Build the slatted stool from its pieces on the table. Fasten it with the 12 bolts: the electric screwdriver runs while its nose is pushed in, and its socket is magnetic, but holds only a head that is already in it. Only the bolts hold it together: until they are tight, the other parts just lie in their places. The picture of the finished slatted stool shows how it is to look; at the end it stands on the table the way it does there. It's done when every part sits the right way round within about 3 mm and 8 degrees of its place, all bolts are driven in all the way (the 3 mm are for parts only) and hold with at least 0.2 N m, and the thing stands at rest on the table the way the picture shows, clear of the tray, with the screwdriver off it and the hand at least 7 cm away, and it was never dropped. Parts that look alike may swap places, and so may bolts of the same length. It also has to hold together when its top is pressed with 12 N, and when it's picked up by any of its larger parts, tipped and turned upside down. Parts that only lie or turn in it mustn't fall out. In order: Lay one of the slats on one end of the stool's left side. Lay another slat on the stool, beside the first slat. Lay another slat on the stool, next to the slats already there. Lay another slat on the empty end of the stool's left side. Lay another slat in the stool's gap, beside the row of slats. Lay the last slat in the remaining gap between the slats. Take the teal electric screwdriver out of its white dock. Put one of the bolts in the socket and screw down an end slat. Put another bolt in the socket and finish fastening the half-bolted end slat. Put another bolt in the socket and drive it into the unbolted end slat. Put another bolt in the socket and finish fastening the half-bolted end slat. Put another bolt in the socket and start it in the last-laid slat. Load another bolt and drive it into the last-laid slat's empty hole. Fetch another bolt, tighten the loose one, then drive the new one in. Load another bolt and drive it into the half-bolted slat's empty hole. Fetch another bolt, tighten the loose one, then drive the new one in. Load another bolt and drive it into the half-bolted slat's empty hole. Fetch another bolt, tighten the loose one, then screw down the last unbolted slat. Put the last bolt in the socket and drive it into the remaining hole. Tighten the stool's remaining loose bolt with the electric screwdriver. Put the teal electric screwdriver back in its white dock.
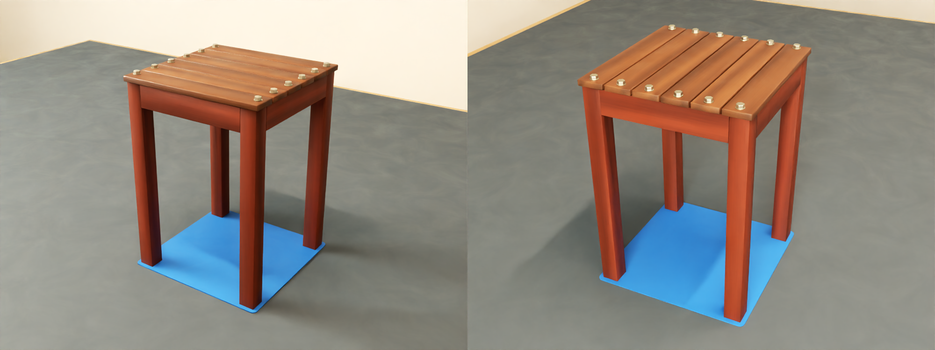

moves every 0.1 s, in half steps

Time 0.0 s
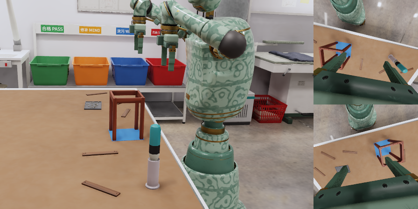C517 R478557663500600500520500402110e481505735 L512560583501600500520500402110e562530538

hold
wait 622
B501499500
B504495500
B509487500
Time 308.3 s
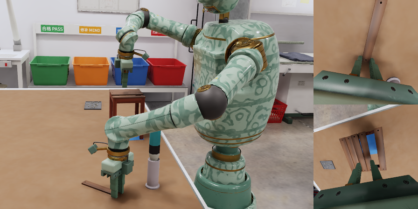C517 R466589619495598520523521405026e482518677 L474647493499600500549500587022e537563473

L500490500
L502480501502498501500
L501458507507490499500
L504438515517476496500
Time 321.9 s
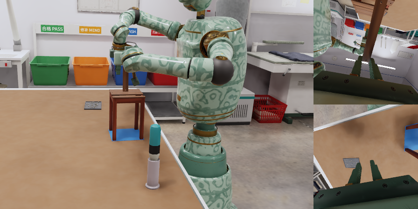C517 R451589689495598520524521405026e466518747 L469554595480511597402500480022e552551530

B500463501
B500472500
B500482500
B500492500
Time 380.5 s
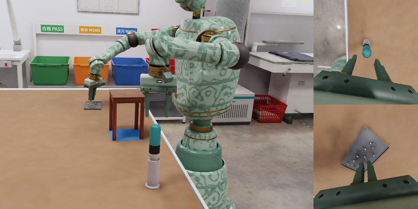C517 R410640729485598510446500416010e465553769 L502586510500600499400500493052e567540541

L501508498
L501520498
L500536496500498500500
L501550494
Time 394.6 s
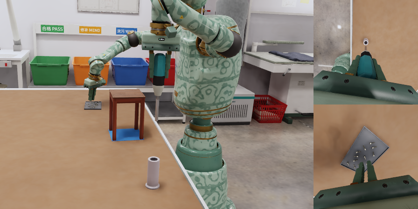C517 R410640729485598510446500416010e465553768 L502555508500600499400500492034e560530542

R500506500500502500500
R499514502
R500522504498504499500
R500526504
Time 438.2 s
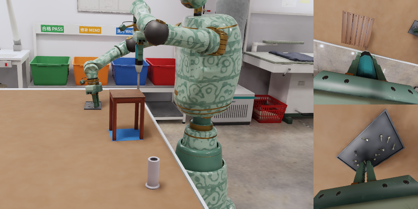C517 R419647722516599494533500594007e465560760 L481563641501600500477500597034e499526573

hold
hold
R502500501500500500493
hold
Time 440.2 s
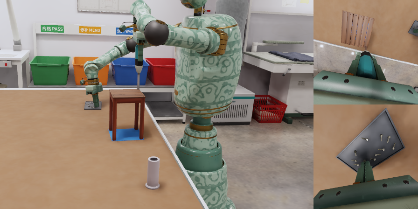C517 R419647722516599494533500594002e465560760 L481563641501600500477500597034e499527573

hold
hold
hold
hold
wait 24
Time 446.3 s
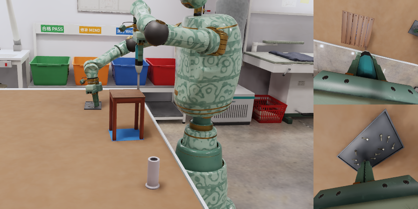C517 R419646721516599494533500594002e465559760 L481563641501600500477500597034e499527573

R497456497498498499500 L500500500
R501440487496492500500 L503500499
R509430469488482503500
R520430450479470508500
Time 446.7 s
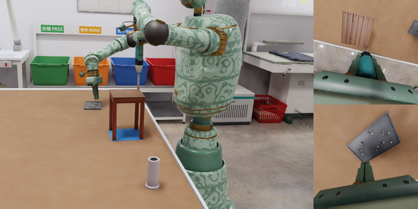C517 R420633717515598490524506597002e464553764 L481563641500600500477500597034e499526573

R531434431469456510500
R537438418464448512500 L500502500
R541440413463448514500
R539440412462448516500
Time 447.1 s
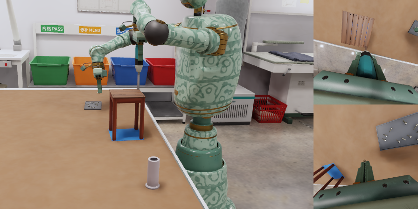C517 R428620700512595471487531594002e466549770 L481563641501600500477500597034e499526573

R539438412462448520500
R538438412463448525500
R538440412463450529500
R538442412463452529500
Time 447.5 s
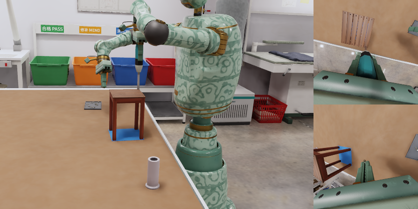C517 R436608682509587451448546572002e466549771 L481563641501600500477500597034e499526573

R538438412464454532500
R538436412464456536500
R538438410465458539500
R539446408466458542500
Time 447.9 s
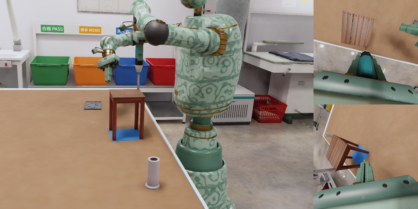C517 R443595663506575434418542539002e466551768 L481563641501600500477500597034e499526573

R539458404465460543500
R540474402466464546500
R542490403468468547500e492530455
R541502409469472545500
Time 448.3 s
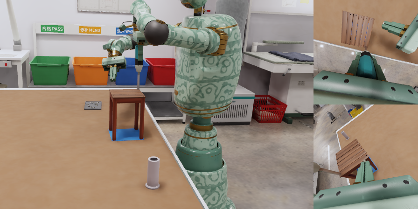C517 R452590643503559419402516508002e464556760 L481563641501600500477500597034e499526573

R536516424475478537500
R526524446481484527500
R513528471491492516500
R505528489
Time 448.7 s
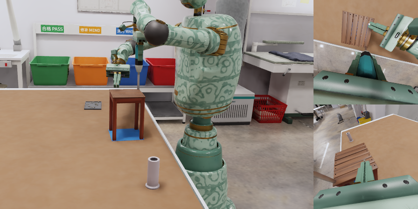C517 R456595633502550414400500497002e464563753 L481563641501600500477500597034e499527573

R501518498
R500510500500500500500
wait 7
R500504500
R500506500
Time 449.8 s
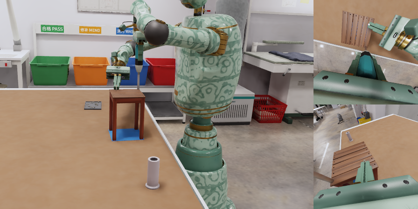C517 R456596633502550413400499497002e464565752 L481563641501600500477500597034e499526573

hold
hold
hold
hold
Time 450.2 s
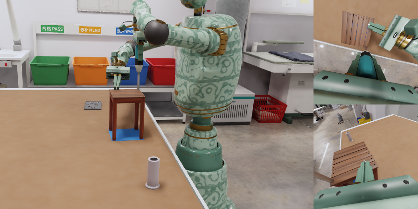C517 R456596633502549413400499497002e465565752 L481563641501600500477500597034e499526573

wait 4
L501500498
L501496498
L502490501
L502476501
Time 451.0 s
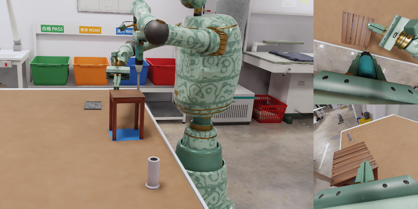C517 R456596633502549413400499497002e465565753 L481563641501600500477500597034e499526573

R499504502 L502460501
R499502502 L499452502500502500500
R499496502 L488454503500506500500
R498486505500498500500 L465462510500514500500
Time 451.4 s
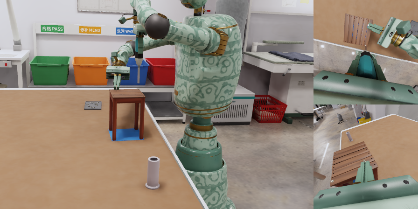C517 R456596633502550413400500497002e464564753 L480554641501600500479501598034e500520575

R496482514496496498500 L440474517500524500500
R489490530492490499500 L417484524502534501500
R481500546487486499500 L403490526501540503500
R472510562482482496500 L402494524501540503500
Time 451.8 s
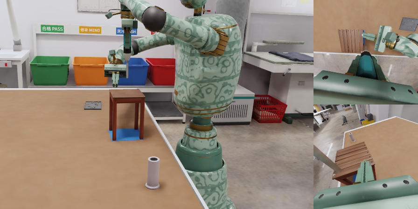C517 R454594639508546411400500491002e466565758 L464551646502600500502500600034e496514583

R473514565479482497500 L414494520501536503500
R481512551483484499500 L436494515501526503500
R491508529489490500500 L463494510501516503500
R497504512 L483496503499508502500
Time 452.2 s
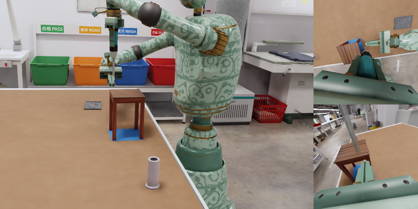C517 R449597649519535408402500480002e472573764 L450550649501600500521500598034e493511593

L497498501499504502500
hold
hold
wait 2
R502498501
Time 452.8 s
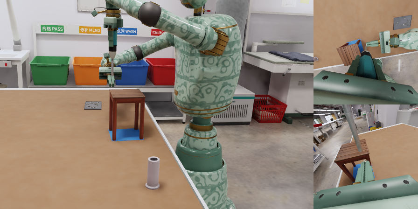C517 R449597650519535408402500480002e472573764 L449550649500600500523500597034e493511593

hold
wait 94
L501504503
L500516504
L498526504
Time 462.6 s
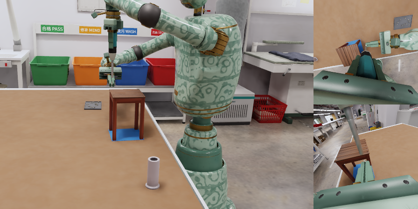C517 R449597650519535408402500480002e472573765 L449553650500600500523500597034e492512593

L498528504
L499524502
L502512501
L502504501
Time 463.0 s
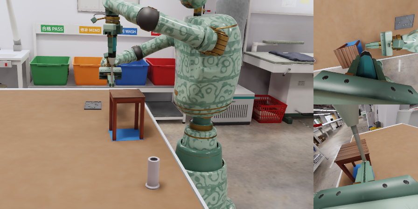C517 R449597650519535408402500480002e472573765 L449557650500600500523500597034e491515593

hold
hold
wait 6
L501498498
hold
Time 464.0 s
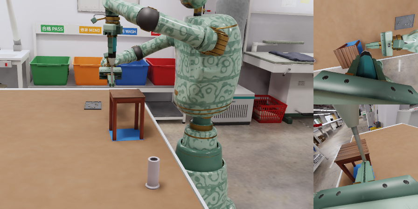C517 R449597650519535408402500480002e472573765 L449558650501600500523500597034e491516593

hold
hold
R502498501 L504496500
L504498500
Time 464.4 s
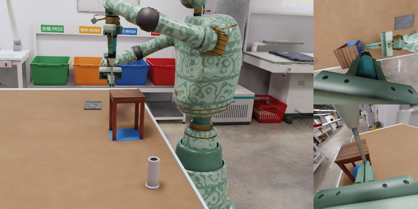C517 R449597650519535408402500480002e472573765 L449558650500600500523500597034e491516592

L504498500
L504498502
L503498503
hold
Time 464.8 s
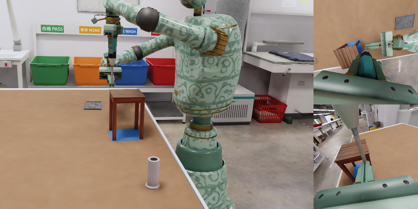C517 R449597650519535408402500480002e472573765 L449558650500600499523501597034e491516592

L501498503
L499498502
L500498500
L503498499502496501500
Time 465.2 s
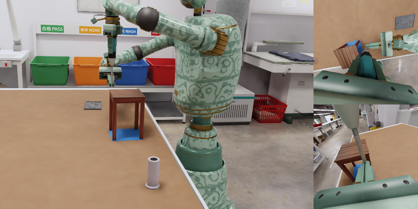C517 R449597650519535408402500480002e472573765 L449558650500600499523500597034e491516593

L503498499502474501500e497514497
L502498501500452500500
L501500503500440500500
L501500503500442500500
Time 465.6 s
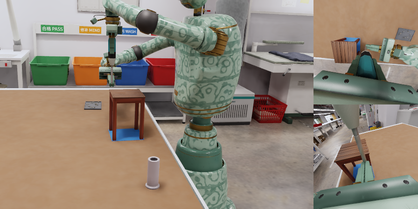C517 R449597650519535408402500480001e472573765 L449558650500600499489501599034e491518593

L502498501500462500500
L502498501
hold
hold
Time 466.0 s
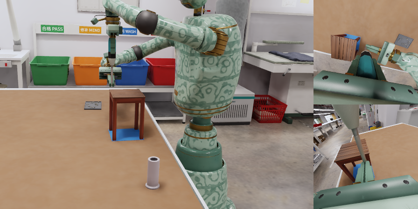C517 R449597650519535408402500480002e472573765 L449558650500600499478501597034e490519593

hold
L502498501502500501500
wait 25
R503498499499498502514
R503498499499498502507
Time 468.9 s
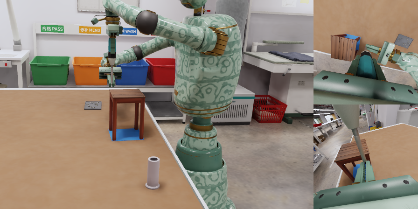C517 R449597650519535408402500479016e472573764 L449558650500600499478501597034e490519593

R500500500500500500500
hold
L502498501
R502500501
R500500504 L503494499
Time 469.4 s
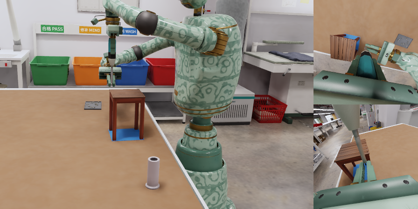C517 R449597650519535408402500479008e472573764 L449558650500600500478500597034e490519593

R500500511501502498500 L502490496
R493506525507506490500 L502486486
R483514543516510479500 L504482471
R472528558530518463500 L506482452
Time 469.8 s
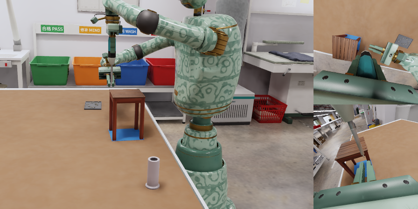C517 R447598655518538410402508484007e472571768 L449557647500600500477500597034e491518591

R463540569544528447500 L507488435
R457548575551536440500 L507492435
R454550578554542439500 L505494450
R453550580553546441500 L504494471
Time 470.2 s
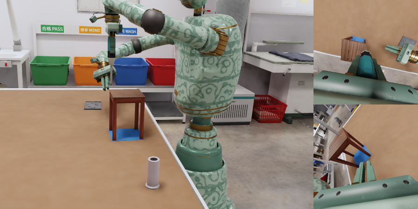C517 R438608670518560422414547517007e470562771 L450555635500600500478500597034e496517581

R452552582554552443500
R451552583554556448500 L501496498
R451554583554560452500
R451554583554564458500
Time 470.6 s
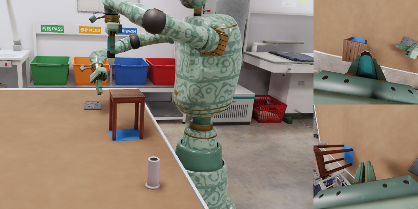C517 R428619687518579442453559566007e467556769 L450555634500600500477500597034e497517580

R450552581554566463500 L502496501
R450550581554568467500
R452550582554572474500
R455548581553572480500
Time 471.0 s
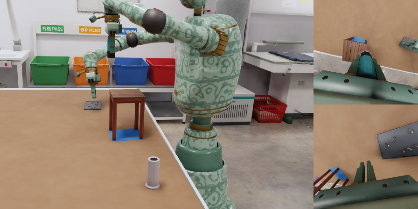C517 R418630705516593466507533594007e464553763 L450555634500600500478500597034e497517580

R456546579550570485500
R464538565542560490500
R475526546531544494500
R486514527519526497500
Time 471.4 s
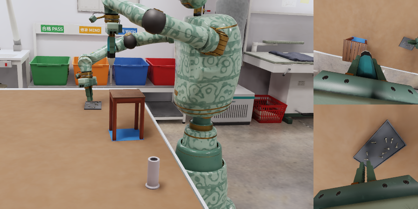C517 R410638719515598488549503587007e462554754 L450555634500600500478500597034e497517580

hold
hold
hold
R501500498500500500500
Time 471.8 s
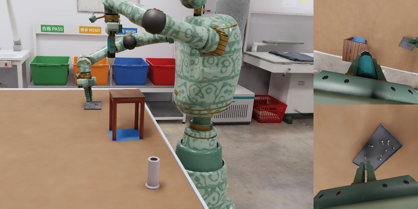C517 R409639720515598491553500585007e461555752 L450555634500600500478500597034e497517580

hold
hold
R502498501
hold
hold
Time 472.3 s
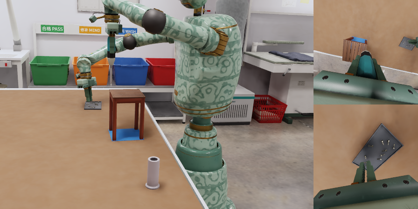C517 R409639720515598491553500585007e461555752 L450555634500600500478500597034e497517580

hold
hold
hold
hold
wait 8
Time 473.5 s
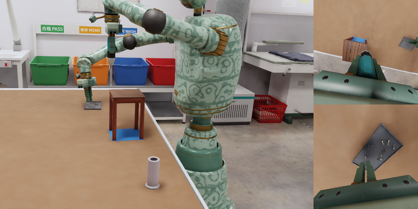C517 R409639720515598491553500585007e461555752 L450555634500600500478500597034e497517580

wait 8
L502498501
L502506501
L502514501
L500516500
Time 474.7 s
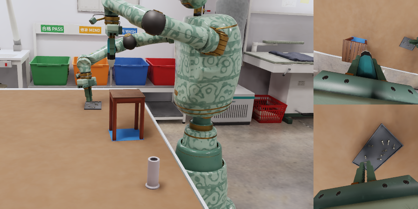C517 R409639720515598491553500585007e461555752 L450557634500600500478500597034e497518580

L500514500
hold
hold
hold
L503496499
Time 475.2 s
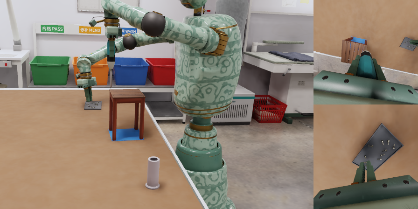C517 R409639720515598491553500585007e461555752 L450559634500600500478500597034e496519580

hold
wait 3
L502498501
L500502500
hold
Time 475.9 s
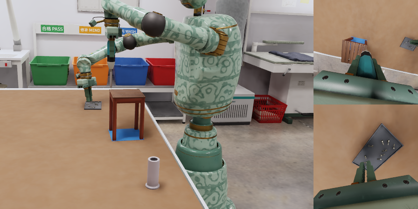C517 R409639720515598491553500585007e461555752 L450560633500600500478500597034e496520580

L501498498
L503496499
hold
hold
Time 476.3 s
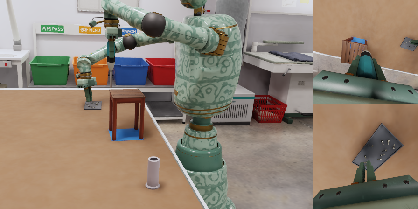C517 R409639720515598491553500585007e461555752 L450560633500600500478500597034e497520580

L502498501
hold
L502498501
L503498499
L503500499
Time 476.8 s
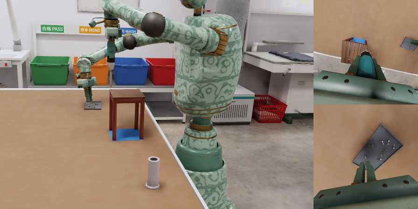C517 R409639720515598491553500585007e461555752 L450560633500600500478500597034e497520579

hold
hold
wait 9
L503498499
L503500499
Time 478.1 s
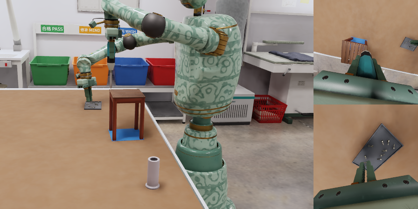C517 R409639720515598491553500585007e461555752 L450561633500600500478500597034e497520579

L502502501
L502502501
hold
hold
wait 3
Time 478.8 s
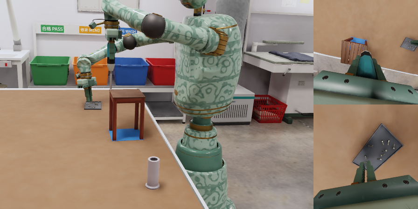C517 R409639720515598491553500585007e461555752 L450562633500600500478500597034e497521579

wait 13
L500498500
R502502501 L500500500
R502504501 L503504499
R502506501 L503508499
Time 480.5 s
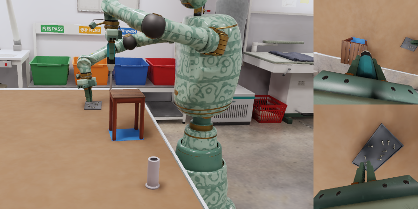C517 R409640720515598491553500585007e461555752 L450562633500600500478500597034e496521579

R502508501 L502510501
R502510501
R502510501
R503510499502500501500
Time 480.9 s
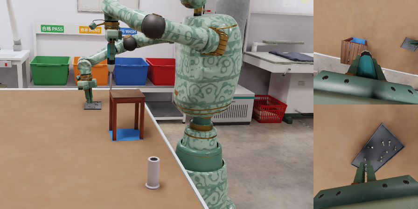C517 R410642720515598491553500585007e462557751 L450562633500600500477500597034e496521579

R503510499
R503510499 L503506499
R502508501
R503508499
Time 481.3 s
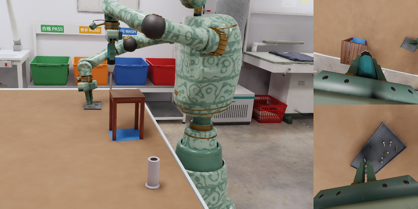C517 R410644720514599492553500585007e462558750 L450563633500600500477500597034e496522579

R503510499
R503510499 L502506501
R500508500
R500508500 L503506499
